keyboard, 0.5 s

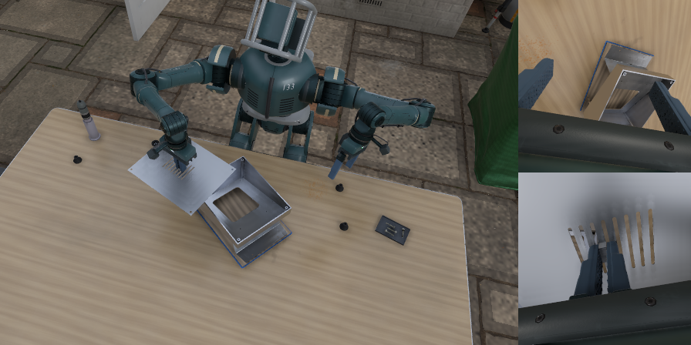R -195 1064 779, -1 100 1, -81 -1 59, 8. L 324 1024 759, -26 93 -28, -64 -38 -67, 110. Base. Camera 1332, 5 81 58, 100 -6 0

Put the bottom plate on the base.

R> d110 f16 s16 e9 x7 L> d55 f29 w4
